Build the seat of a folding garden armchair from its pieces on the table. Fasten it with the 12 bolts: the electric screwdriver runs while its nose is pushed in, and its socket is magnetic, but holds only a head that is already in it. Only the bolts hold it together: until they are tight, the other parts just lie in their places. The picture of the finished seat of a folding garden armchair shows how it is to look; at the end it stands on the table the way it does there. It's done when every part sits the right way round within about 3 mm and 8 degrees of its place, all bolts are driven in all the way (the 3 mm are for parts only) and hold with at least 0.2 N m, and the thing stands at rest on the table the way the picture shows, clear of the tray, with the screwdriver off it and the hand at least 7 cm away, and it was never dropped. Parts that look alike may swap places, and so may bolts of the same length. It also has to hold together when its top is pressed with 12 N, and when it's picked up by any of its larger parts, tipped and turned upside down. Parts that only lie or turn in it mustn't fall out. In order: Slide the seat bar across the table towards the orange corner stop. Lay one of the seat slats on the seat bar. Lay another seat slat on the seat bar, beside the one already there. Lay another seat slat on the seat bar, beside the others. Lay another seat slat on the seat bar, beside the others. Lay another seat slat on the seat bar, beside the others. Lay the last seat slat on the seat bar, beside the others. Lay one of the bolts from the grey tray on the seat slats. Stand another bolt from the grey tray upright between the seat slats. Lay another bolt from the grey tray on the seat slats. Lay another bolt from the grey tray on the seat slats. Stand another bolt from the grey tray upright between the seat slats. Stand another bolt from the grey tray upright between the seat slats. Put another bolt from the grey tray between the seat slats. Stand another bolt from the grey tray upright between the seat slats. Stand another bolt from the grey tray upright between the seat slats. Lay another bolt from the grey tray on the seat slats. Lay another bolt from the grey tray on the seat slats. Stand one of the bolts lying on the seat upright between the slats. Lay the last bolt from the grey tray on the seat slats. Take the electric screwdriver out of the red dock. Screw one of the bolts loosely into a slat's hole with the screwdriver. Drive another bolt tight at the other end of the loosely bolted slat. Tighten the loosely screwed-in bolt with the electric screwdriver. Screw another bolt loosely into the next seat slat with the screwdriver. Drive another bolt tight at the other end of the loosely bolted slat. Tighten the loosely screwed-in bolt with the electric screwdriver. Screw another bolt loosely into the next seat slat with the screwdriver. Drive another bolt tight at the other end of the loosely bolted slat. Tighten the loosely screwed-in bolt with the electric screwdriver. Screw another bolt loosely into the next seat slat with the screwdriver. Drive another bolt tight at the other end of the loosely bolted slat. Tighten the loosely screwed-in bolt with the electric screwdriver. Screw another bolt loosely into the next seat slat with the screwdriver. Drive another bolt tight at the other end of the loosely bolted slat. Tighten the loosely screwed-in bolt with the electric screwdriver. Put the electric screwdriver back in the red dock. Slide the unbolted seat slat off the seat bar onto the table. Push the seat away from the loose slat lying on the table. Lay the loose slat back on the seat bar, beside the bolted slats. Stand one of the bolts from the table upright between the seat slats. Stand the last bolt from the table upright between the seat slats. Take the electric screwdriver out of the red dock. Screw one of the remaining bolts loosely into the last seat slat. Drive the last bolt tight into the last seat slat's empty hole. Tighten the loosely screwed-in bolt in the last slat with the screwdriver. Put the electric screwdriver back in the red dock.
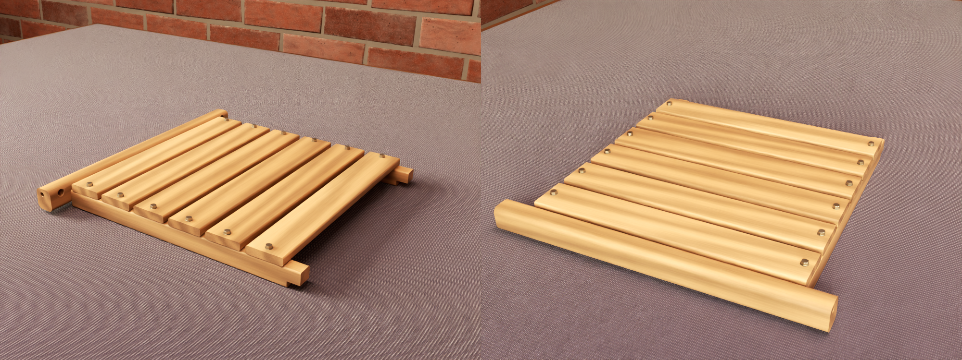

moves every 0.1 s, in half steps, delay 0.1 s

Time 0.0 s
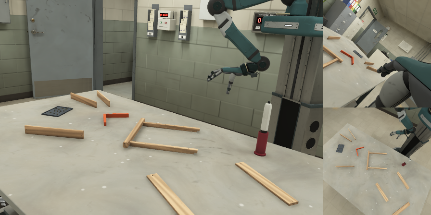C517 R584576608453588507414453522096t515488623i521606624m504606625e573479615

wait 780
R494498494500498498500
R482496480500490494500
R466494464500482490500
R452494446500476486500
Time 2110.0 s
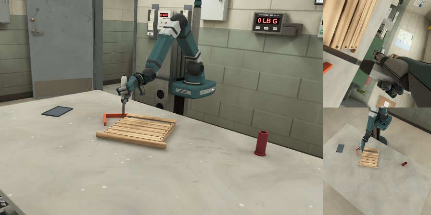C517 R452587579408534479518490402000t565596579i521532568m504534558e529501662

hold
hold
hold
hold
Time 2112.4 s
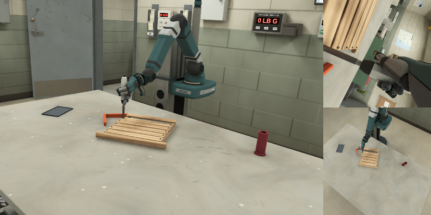C517 R453587579408534479518490402000t565595579i521532569m504534559e529501661

hold
R496508504
hold
hold
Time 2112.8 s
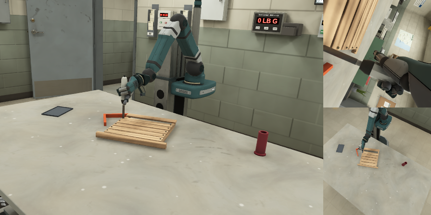C517 R452588579408534479518490402000t565595579i521532568m504534558e529501661

hold
hold
hold
hold
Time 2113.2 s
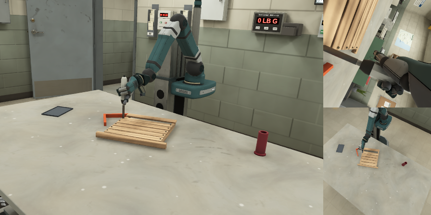C517 R452588579408534479518490402000t565595579i521532568m504534558e529501661

hold
R500508502
hold
hold
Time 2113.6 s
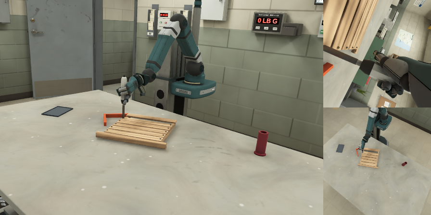C517 R452588579408534479518490402000t565596579i521532568m504534558e529501661

hold
hold
hold
hold
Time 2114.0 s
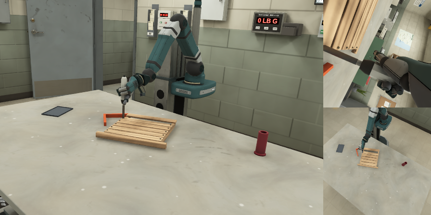C517 R452588579408534479518490402000t565596579i521532568m504534558e529501661

hold
hold
hold
hold
